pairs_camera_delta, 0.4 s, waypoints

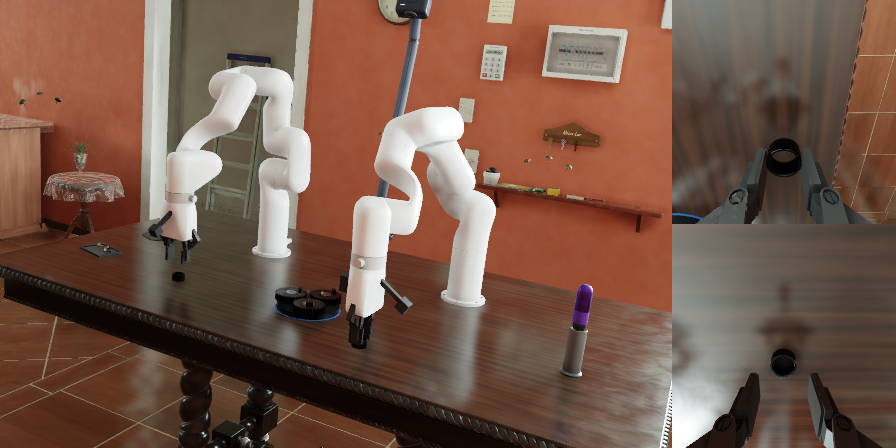R -440 82 1959, -9 97 23, -87 -19 45, 48. L 54 233 1542, -9 97 23, -48 16 -86, 34. Camera 649, 9 -97 -23

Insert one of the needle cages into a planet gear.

R: position x=+0 y=+0 z=+0 grip=+1 | L: position x=-22 y=-43 z=+45 rotation rx=-0.7 ry=+11.9 rz=+2.6 grip=-34
